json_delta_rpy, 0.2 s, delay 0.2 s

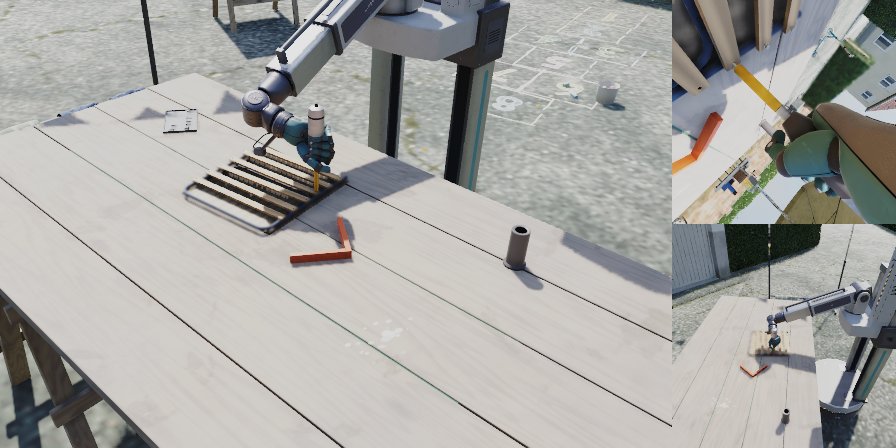R 634 304 130, 42 90 -14, -89 38 -26, 0, tips 37 65 102, 19 31 74, 6 29 74, -8 26 69, -21 27 70. Base. Camera 1573 1208 853, -61 -56 -56, -68 73 1

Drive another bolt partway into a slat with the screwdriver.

{"arm": {"position": {"x": 0.0, "y": 0.1, "z": -0.5}}}
